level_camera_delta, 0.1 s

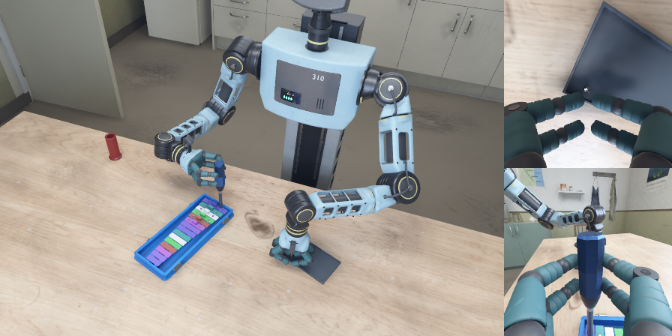R -76 820 878, 83 3 -56, -56 0 -83, 20, tips 19 -17 128, 19 19 131, -19 20 130, -19 -17 129. L 142 978 684, -2 100 -6, 97 0 -25, 7, tips 19 11 109, 19 -11 109, -19 -12 109, -19 11 109. Base. Camera 987, 2 67 74, 100 -3 0

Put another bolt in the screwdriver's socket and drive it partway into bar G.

R500502500500500500485t500521490i500462477m500462478r500534480 L500500500500500500501t500500500i500500500m500500499r500500500 B500500500
